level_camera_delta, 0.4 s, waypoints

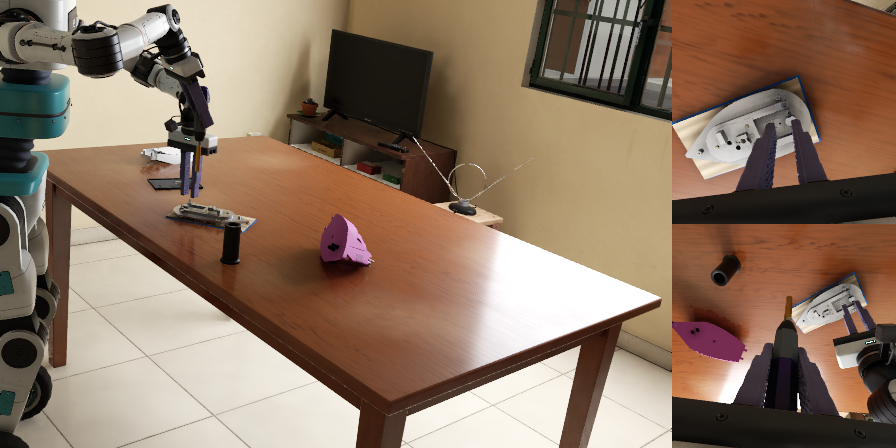R -272 417 1899, 38 89 26, -56 -1 83, 29. L -323 658 2074, 0 100 1, -90 0 43, 21. Base. Camera 726, 4 32 95, 99 -12 0

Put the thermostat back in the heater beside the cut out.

R500500501500499500490 L525490495500553500507 B500500500
